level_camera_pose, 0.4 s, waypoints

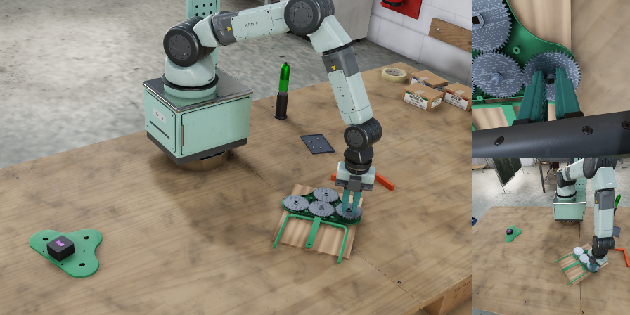R 352 930 1301, 0 100 0, 98 0 -21, 15. Camera 1736, 3 52 85, 100 -5 0
R588733575500600500598500479015

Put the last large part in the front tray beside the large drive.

R588733575500600500598500479011
